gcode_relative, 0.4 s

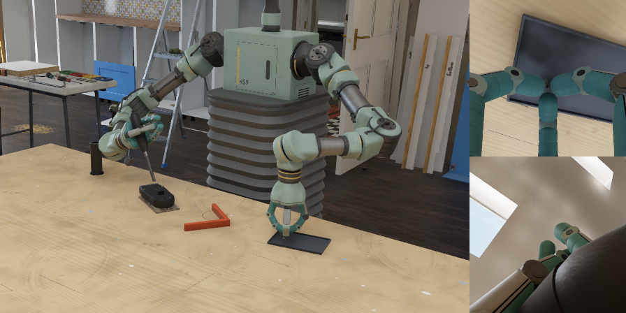R 473 -102 240, 9 88 47, -99 12 -4, 23, tips 0 27 134, 10 10 154, -15 8 155. L 458 367 21, 0 0 -100, -87 49 0, 8, tips 0 12 132, 10 -6 133, -10 -6 132. Base. Camera 1760 1157 689, -77 -57 -29, -60 80 3

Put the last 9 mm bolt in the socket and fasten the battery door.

T1 G91 G1 X0.0 Y0.0 Z0.0 A0.0 B0.0 C0.0 S27.0
T1 M100 (index) 3.9 2.4 2.2
T1 M100 (middle) -1.4 0.3 0.4
T2 G91 G1 X2.3 Y2.0 Z15.8 A0.0 B0.1 C-2.0 S8.2
